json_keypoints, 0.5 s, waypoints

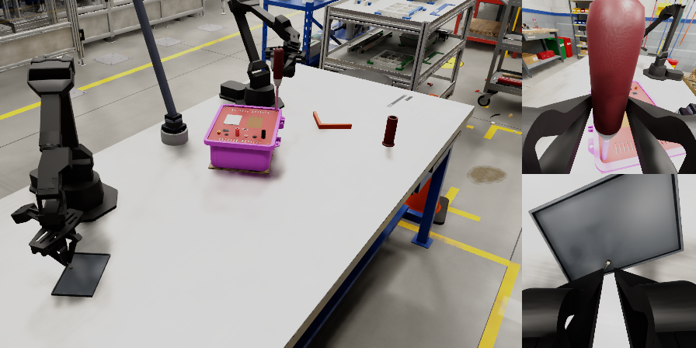R 265 -679 28, -1 0 -100, 28 -96 -1, 12. L 286 241 265, 25 -92 -31, -96 -26 0, 34. Camera 1162 -1195 852, -47 72 -52, 83 56 3
{"right": {"points": [265.9, -679.1, 147.5, 260.3, -663.2, 27.6, 269.3, -694.2, 27.4]}, "left": {"points": [256.0, 351.2, 302.4, 260.0, 234.0, 265.1, 312.4, 248.4, 265.2]}}

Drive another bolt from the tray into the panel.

{"right": {"points": [265.9, -679.1, 147.5, 260.3, -663.1, 27.6, 269.3, -694.3, 27.4]}, "left": {"points": [255.0, 351.4, 299.6, 263.8, 235.4, 262.6, 306.3, 246.9, 263.0]}}
